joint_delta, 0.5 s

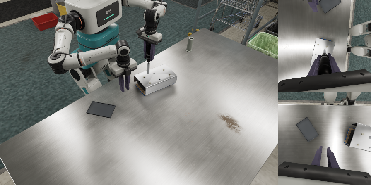R joints 81 53 -74 103 -94 99 68, 460 -269 915, 1 0 -100, 34 94 0, 21. L joints 90 3 -73 77 86 -107 -19, 462 -32 983, 0 0 -100, -100 5 0, 31. Torso joints 327. Base. Camera 1008 -952 1745, -39 59 -70, 83 56 1

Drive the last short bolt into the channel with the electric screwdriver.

R494500496500496493499500 L539549466368511523326484 T504 B500500500
